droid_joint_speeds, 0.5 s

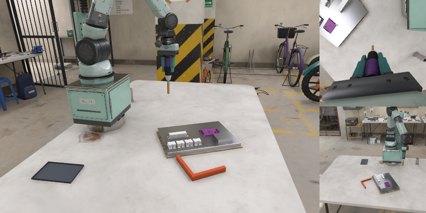R joints 4 16 37 130 -16 38 -40, 302 135 1028, 0 -1 -100, -100 10 0, 33. Camera 550 -932 1271, -25 89 -37, 97 26 -2

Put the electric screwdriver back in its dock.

[-0.54, -0.02, 0.12, -0.01, 0.00, 0.05, 0.65, 0.99]
